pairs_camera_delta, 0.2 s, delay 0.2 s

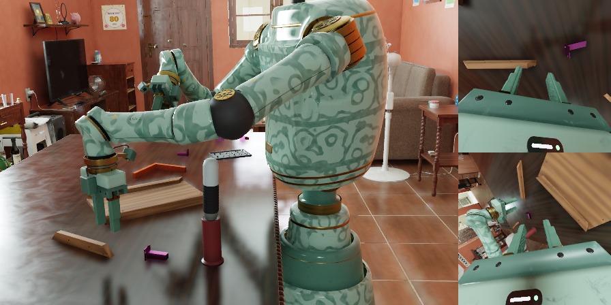R -198 -86 1298, -14 87 -48, 19 50 84, 35. L -264 152 1024, 4 97 25, 71 15 -69, 50. Base. Camera 483, -3 -97 -26

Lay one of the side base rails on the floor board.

R: position x=+1 y=-1 z=+1 rotation rx=-0.1 ry=+0.0 rz=+0.0 | L: position x=+1 y=-1 z=+0 | base forward=+18 left=+62 turn_left=+4.3
